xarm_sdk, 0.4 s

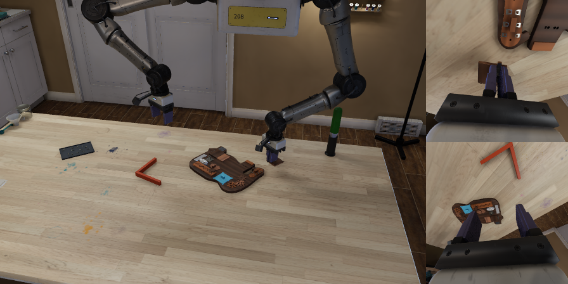R 230 -341 1037, 0 -1 -100, -57 -82 1, 68. L 124 101 829, 0 0 -100, -68 -74 0, 7. Base. Camera 1524 134 1780, -83 -17 -53, -20 98 0
right.set_servo_cartesian([229.9, -340.6, 1037.1, 179.6, -0.1, -35.0])
right.set_gripper_position(612)
left.set_servo_cartesian([124.4, 101.0, 828.7, 179.8, 0.1, -42.7])
left.set_gripper_position(64)
base.move(0.0, 0.0, 0.0)

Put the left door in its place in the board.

right.set_servo_cartesian([229.9, -341.0, 1037.3, 179.7, -0.2, -35.0])
left.set_servo_cartesian([115.4, 30.9, 830.7, 179.9, 0.1, -73.9])
left.set_gripper_position(1)
